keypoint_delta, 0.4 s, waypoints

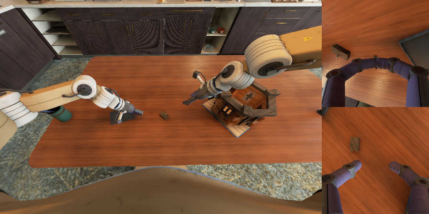R 140 412 337, -35 87 35, 71 0 71, 48, tips 0 -33 146, 0 32 146. L -128 539 323, 43 88 19, -88 36 31, 0, tips 0 7 130, 0 -6 131. Base. Head 0 55. Camera 594, 0 82 57, 100 0 0

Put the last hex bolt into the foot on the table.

R500500500497500497503500503t500500500i500501500 L524506497526489501523480520t500498499i500505498 B500500500 E500500
